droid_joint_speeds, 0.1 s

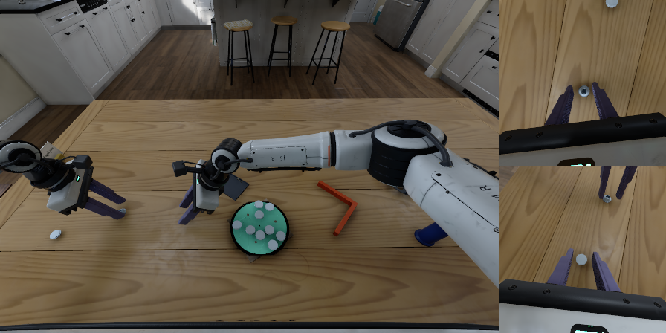R joints 77 2 -103 78 -82 43 -31, 400 190 39, -10 56 -82, 98 18 0, 42. L joints 81 78 -104 98 -82 59 -54, 421 394 29, 8 -24 -97, -94 -34 0, 42. Torso joints 343. Base. Head 0 50. Camera 147 0 548, 64 0 -77, 0 -100 0

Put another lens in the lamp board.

[-0.12, -0.06, -0.04, -0.14, -0.02, -0.05, -0.09, 0.70, 0.00, 0.00, 0.00, 0.01, 0.00, 0.00, 0.00, 0.67, 0.000, 0.000, 0.000, 0.00, 0.00, 0.00]
